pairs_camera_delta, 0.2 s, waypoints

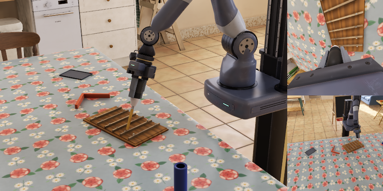R -30 -3 1577, -25 96 10, 62 8 78, 36. Base. Camera 773, -3 -92 -40

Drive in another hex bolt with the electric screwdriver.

position x=-4 y=-2 z=-22 rotation rx=+5.4 ry=-1.6 rz=-5.1 grip=-36 | base forward=+0 left=+0 turn_left=+0.0
